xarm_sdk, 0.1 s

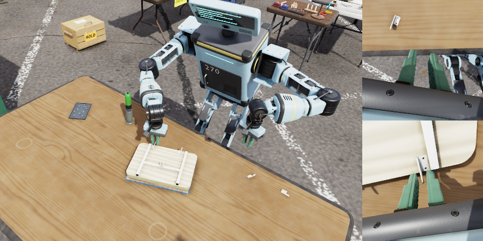R 584 -79 53, -1 -1 -100, 38 -93 0, 15. L 401 332 167, -1 0 -100, -26 -97 0, 20. Base. Camera 1386 560 1094, -65 -40 -65, -57 82 7
right.set_servo_cartesian([583.7, -79.3, 53.0, 179.8, 0.9, 22.2])
right.set_gripper_position(113)
left.set_servo_cartesian([400.5, 331.6, 166.6, 179.9, 0.3, -14.9])
left.set_gripper_position(155)
base.move(0.0, 0.0, 0.0)

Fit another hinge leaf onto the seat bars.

right.set_gripper_position(120)
